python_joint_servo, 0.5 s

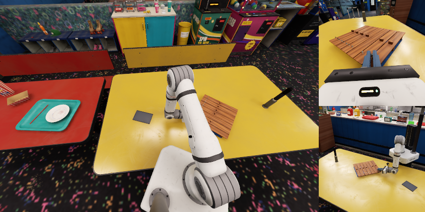R joints -39 63 115 -77 75 -3, 487 72 55, 43 -86 -26, -89 -45 1, 6. Torso joints 525. Base. Head 22 55. Camera -10 178 785, 53 22 -82, 38 -92 0
arm.servo_j([-0.674, 1.099, 2.008, -1.351, 1.313, -0.048])
arm.gripper.move(0.006)
torso.move(0.525)
base.move(0.000, 0.000, 0.000)
head.move(0.391, 0.959)

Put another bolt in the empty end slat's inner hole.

arm.servo_j([-0.673, 1.115, 1.993, -1.353, 1.312, -0.047])
arm.gripper.move(0.000)
head.move(0.390, 0.958)
